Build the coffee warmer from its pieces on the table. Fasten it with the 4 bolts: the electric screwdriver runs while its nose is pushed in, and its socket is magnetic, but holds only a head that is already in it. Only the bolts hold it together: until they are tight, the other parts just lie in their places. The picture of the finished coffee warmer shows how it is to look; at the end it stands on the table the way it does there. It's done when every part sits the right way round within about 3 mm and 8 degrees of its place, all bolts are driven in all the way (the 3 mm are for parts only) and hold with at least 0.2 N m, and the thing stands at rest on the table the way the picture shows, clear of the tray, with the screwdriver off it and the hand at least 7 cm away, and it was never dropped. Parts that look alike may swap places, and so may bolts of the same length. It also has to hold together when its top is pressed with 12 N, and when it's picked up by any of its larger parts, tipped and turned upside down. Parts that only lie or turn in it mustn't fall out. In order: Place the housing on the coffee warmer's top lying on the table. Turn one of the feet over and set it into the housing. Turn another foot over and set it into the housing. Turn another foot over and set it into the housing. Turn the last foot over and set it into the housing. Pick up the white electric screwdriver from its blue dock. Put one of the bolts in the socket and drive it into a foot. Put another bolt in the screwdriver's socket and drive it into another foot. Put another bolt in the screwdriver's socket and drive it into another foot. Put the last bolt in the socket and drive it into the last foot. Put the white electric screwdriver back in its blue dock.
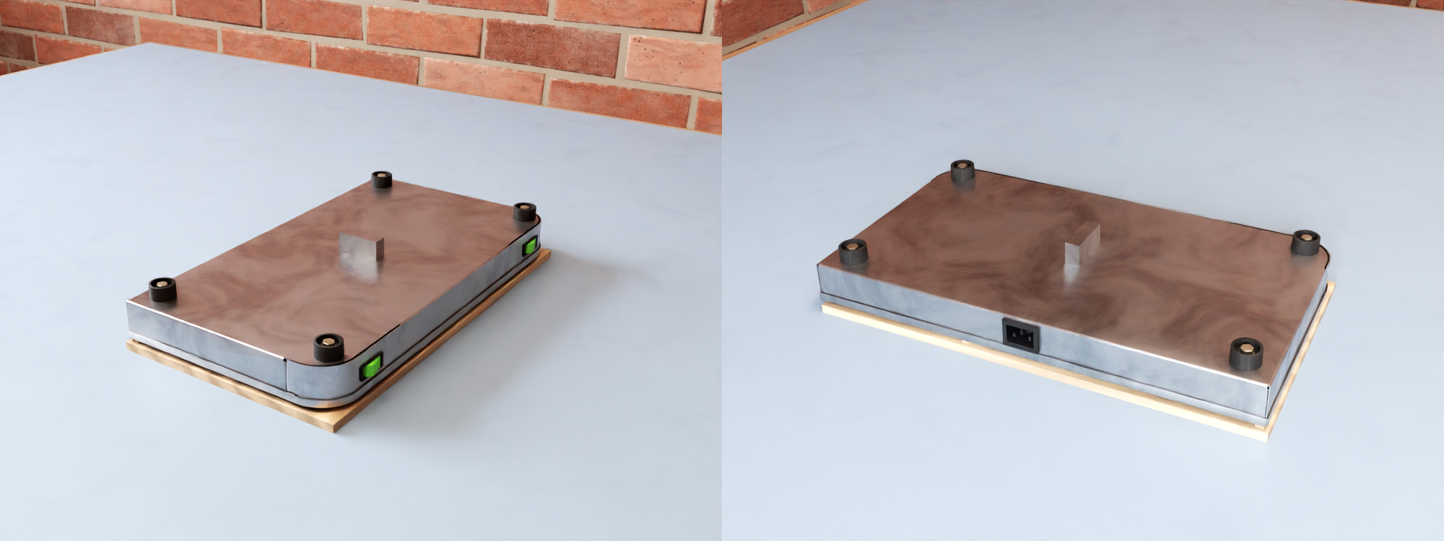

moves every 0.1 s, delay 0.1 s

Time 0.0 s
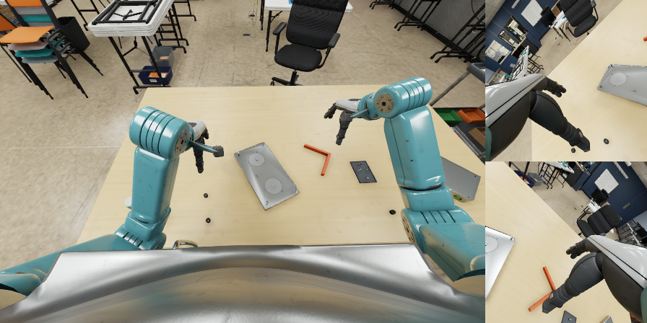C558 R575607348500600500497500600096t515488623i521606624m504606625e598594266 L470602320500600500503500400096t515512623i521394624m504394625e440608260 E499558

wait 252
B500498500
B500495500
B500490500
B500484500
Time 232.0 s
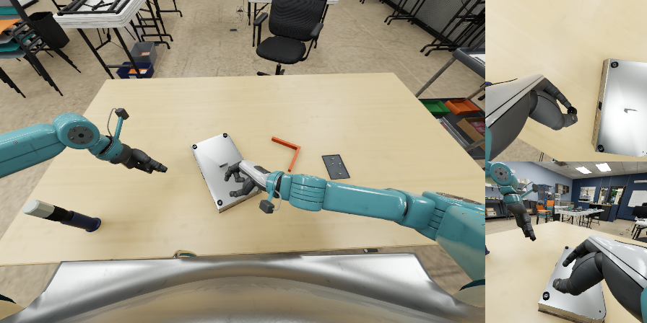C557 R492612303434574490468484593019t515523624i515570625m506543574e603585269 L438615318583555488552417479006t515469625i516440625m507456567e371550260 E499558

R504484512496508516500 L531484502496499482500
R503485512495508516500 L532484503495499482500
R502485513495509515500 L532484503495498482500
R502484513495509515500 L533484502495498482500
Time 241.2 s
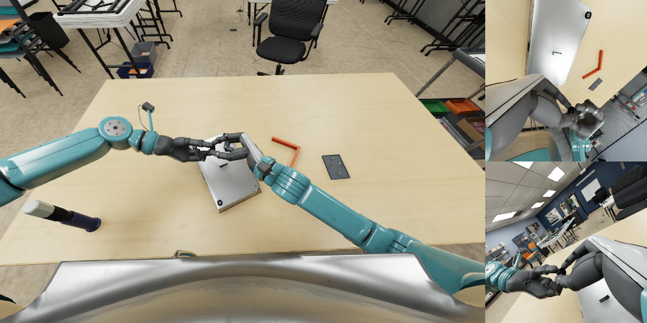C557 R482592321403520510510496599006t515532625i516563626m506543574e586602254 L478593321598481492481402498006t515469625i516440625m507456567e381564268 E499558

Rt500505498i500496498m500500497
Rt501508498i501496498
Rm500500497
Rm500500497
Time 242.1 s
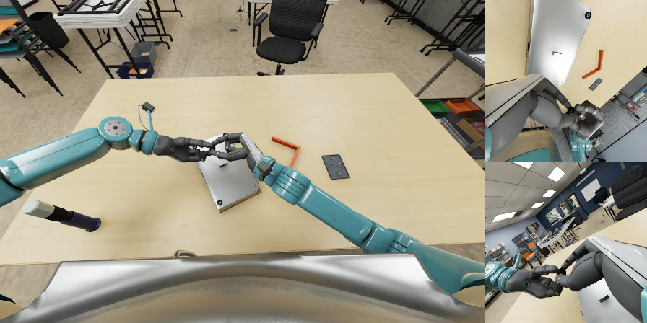C557 R482592321403520510510496599005t515532624i515561625m507544568e586602254 L478593321598481492481402498006t515469625i516440625m507456567e381564268 E499558

Lt501495499
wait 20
Rt501505499
hold
hold
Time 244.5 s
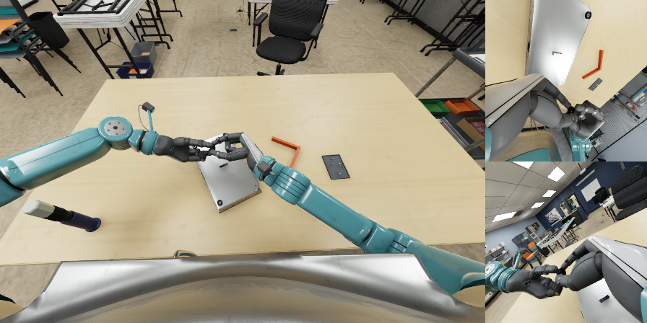C557 R482592321403520510510496599005t515532624i516562625m507544568e586602254 L478593321598481492481402498006t515469625i516440625m507456567e381564268 E499558

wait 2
Lt500496499i500503499
Lt500499500i500501500
Lt500501500i500499500
Lt500502500i500499500
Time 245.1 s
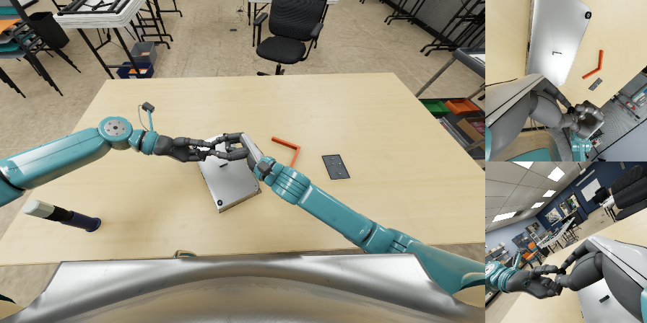C557 R482592321403520511510496599005t515532624i516561625m507544568e586602254 L478593321598481492481402498007t515470625i515439625m507456567e381564268 E499558

Lt500502500i500498500
Lt500503500i500497500
Rt500505499 Lt500503500i500496500
Lm500500502
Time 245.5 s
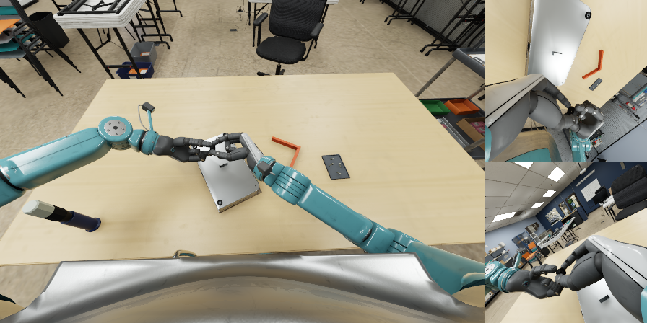C557 R482592321403520510510496599005t515532624i516562625m507544568e586602254 L478593321598481492481402498011t515472625i516437625m507456567e381564268 E499558

Li500497500
Lm500499503
Lm499499503
R501499500 L497500500m500500502
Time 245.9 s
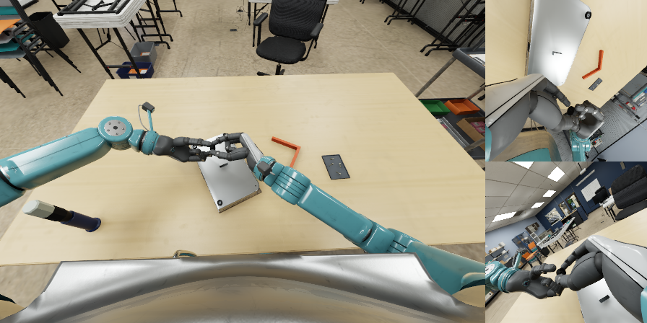C557 R482592321403520511510496599005t515532624i516561625m507544568e586602254 L478593321598481492481402498014t514474625i516433625m507455569e381564268 E499558

R503499500 L494501500m500500502
R506500499500499499500 L491503500501499499500m500500502
R508502499501498497500e515491508 L490504499503497499500t501503500i500497501
R509504499503496494500 L489505499506495498500t501508500i500491501
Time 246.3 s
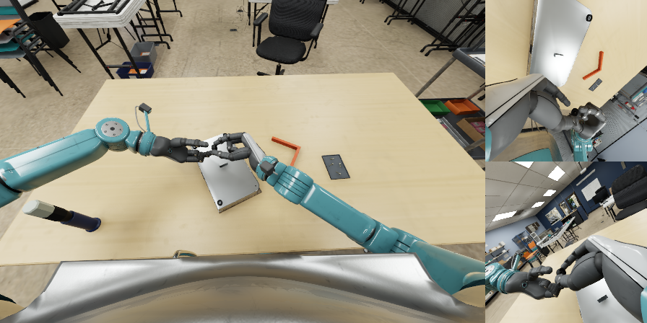C557 R484592321403521510509496600005t515532624i516561625m507544568e587601254 L475594321598480493480402497015t514474625i516433625m506455572e380564267 E499558

R511507499504494491500 L490506498509492497500t500514500i499486500m500501501
R511510499505493488500 L493508497511490496500t500517500i499483500
R511511499506492486500 L495508496513489496500t500518500i500482500m500501502
R511512499506491485500 L495508495514487496500t500519500i500482500
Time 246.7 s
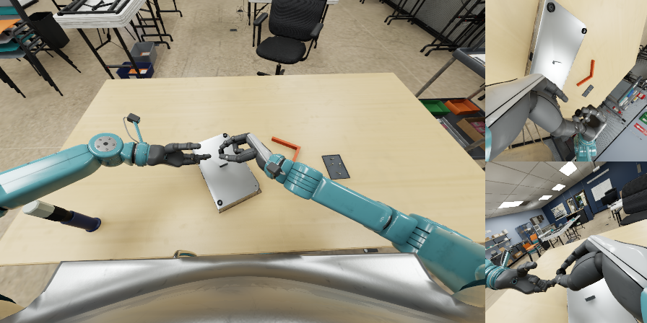C557 R488596320406535503499489599005t515532624i516561625m507544568e596595260 L472596320597476501477405481037t515489625i515417626m506456573e377565260 E499558

R511512500506491485500 L494506495514487496500t500518499i500483499
R511512500506491485500 L493505494513487497500t500515498i500486498
R512512499505491485500 L493503494513487497500
R512512499505491485500 L491501493513486497500
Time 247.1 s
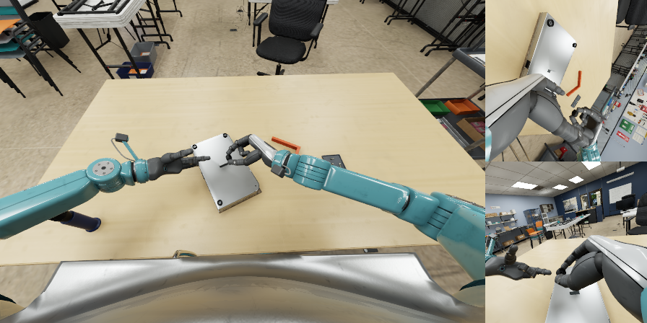C557 R493602319416554496483482597005t515532624i516561625m507544568e604584269 L469599318594470514478412458069t515510624i515396624m506456575e375568249 E499558

R511512500506491485500 L489500492513486498500
R510512500506490485500 L488499490513486499500
R510512499506490485500 L486498488513486499500e519527448
R510512499506491486500 L484496487513485500500
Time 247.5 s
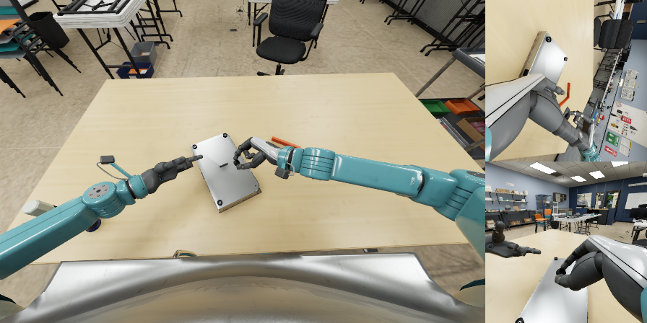C557 R499608319431572491466480592005t515532624i516561625m507544568e608574276 L464598315590464526487422438071t515512623i515396624m506456575e377575234 E499558

R510513498506491486500 L481495487512485500500
R509513498506491485500 L478492486512485501500
R509514499506491485500e497480515 L474490485512485502500
R509513499506491485500 L471488483512485503500
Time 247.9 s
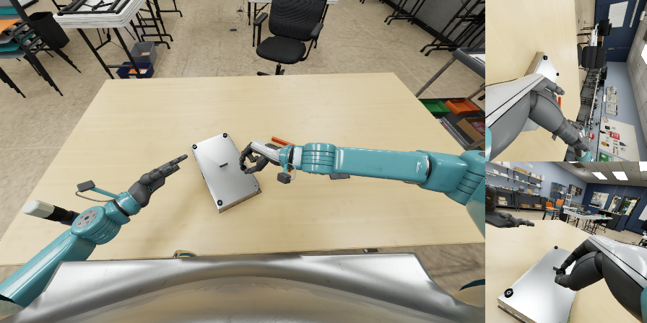C557 R503614318449585490451480585005t515532624i516561625m507544568e609566281 L455595310583460538503435424071t515512623i515396624m506456575e387584211 E499558

R510513499506491485500 L470487482511485503500
R510513498506491485500 L467484481511485504500
R509513497506491485500 L465482480511485505500
R509513497506491485500 L463481479510486506500
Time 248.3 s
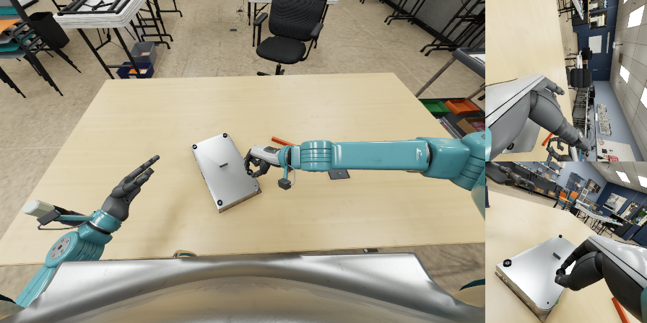C557 R508620318470595493436486576005t515532624i516561625m507544568e608559286 L441589303577458549524449418071t515512623i515396624m506456575e403586190 E499558

R510513498506491485500 L461480479510486506500
R510515498505492486500 L460481479510487506500
R508516498504493488500 L459482478509488507500e529496486
R506515498504495491500 L458484478508489508500
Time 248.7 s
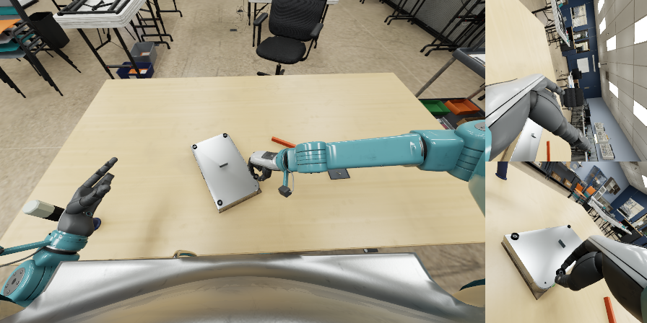C557 R513626316491600498425494566005t515532624i516561625m507544568e605556290 L424581294570458557545463418071t515512623i515396624m506456575e419584179 E499558

R503514498503496494500 L456485478507489508500
R501512499501498497500 L454486479507490508500
R500508500 L453486480506491509500e501502501
R499504500t501506499 L452489481505493509500
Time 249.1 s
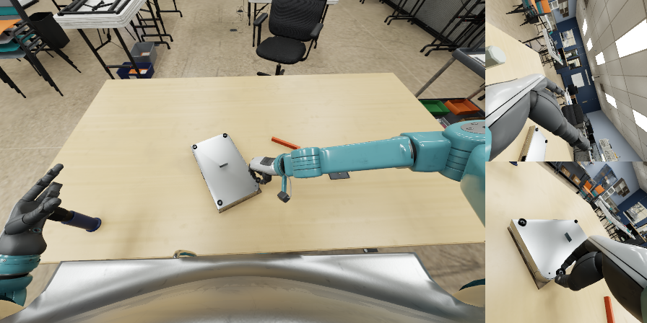C557 R515632316498600501422498563005t515532624i516561625m507544568e602557291 L405575285567461564561478424071t515512623i515396624m506456575e427583176 E499558

L452493482505495510500
R500500500t501505499 L452498483504496510500
L452503485503498511500
L454511488501502512500e475514525
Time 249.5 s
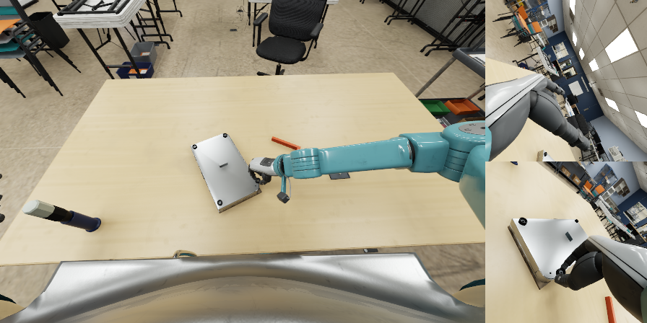C557 R515632316498600501422498563005t515532625i516562626m507544568e602558291 L384573278567468567568492427071t515512623i515396624m506456575e422584178 E499558

L456518492500505512500e472519535
L461525496498508510500e466513537
L468531500496512509500
L477535503495515508500
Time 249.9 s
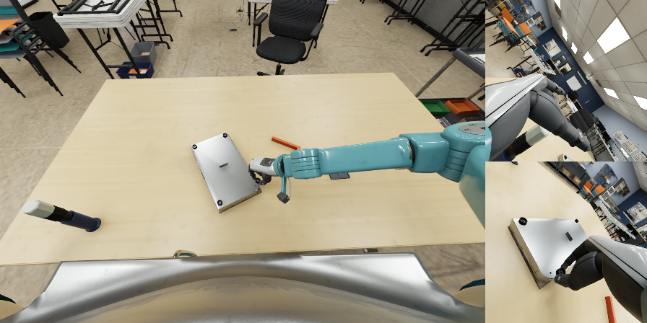C557 R515632316498600501422498563005t516532625i516562626m507544568e602558291 L367582275577480560562502421071t515512623i515396624m506456575e410590191 E499558

L484537506495515507500
L489535507495514505500
L493530506495513503500
L496522504496509502500
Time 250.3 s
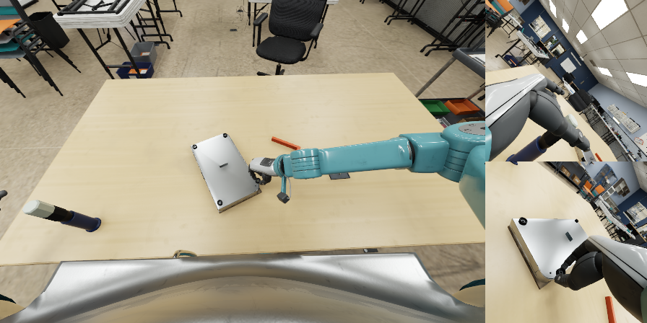C557 R515632316498600501422498563005t516532625i516562626m507544568e602558291 L361597276590490543543502410071t515512623i515396624m506456575e393587205 E499558

L498514503497506502500
L499507501
hold
hold
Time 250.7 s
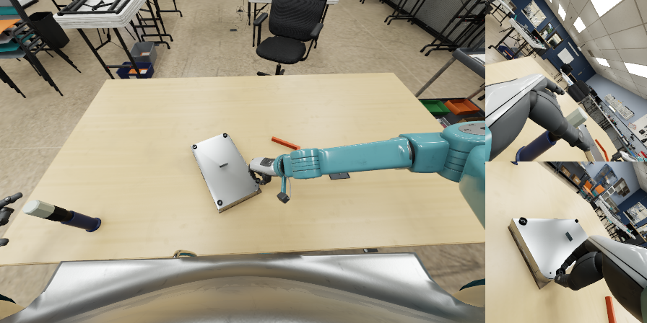C557 R515632316498600501422498563005t516532625i516562626m507544568e602558291 L361602277593493536536500407071t515512623i515396624m506456575e387585214 E499558

L500500500
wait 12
Rt500505499
hold
hold
Rt500506498
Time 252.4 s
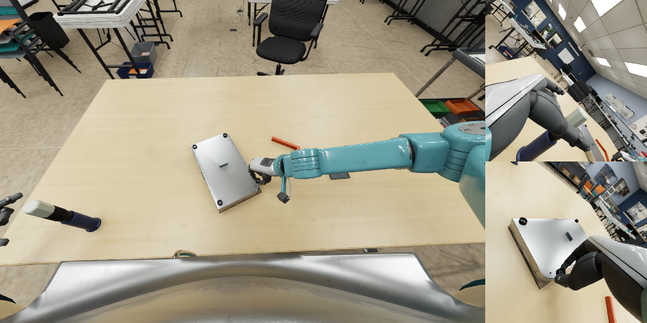C557 R515632316498600501422498563005t515532625i516562626m507544568e602558291 L361602277593493536536499407071t515512623i515396624m506456575e387585214 E499558

hold
hold
hold
R499502499t500505499
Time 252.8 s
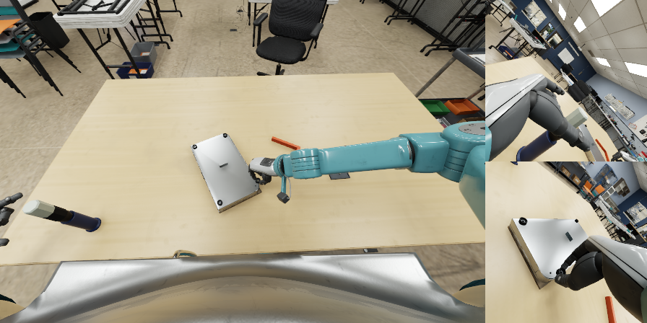C557 R515632316498600501422498563005t515533624i516562626m507544568e602558291 L361602277593493536536499407071t515512623i515396624m506456575e387585214 E499558

R497504497
R496506496
R496507495
R497507497
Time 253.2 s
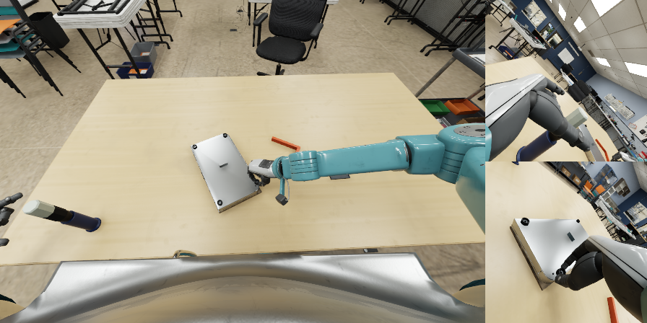C557 R514634315498600501422498562005t515532625i516562626m507544568e601559291 L360602277593493536536499407071t515512623i515396624m506456575e387585214 E499558

R498506498
R499505500
R500504500
Re499498502
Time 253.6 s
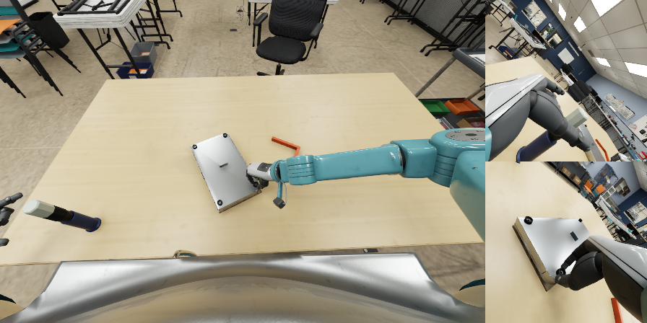C557 R513637314498600501422498563005t515532625i516562626m507544568e600562291 L360602277593493536536499407071t515512623i515396624m506456575e387585214 E499558

R500501500t500504499i500497499
R500501500t500501500i500499500
Rt500499500i500501500
Rt500498500i500501500
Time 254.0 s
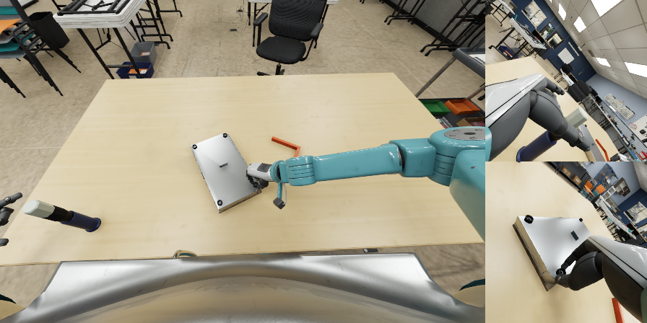C557 R513637314498600501422498563006t515532625i515562626m507544568e600561291 L360602277593493536536499407071t515512623i515396624m506456575e387585213 E499558

Rt500498500i500502500
Rt500497500i500503500
Rt500496500i500505500m500500502
Ri499505500m500499503
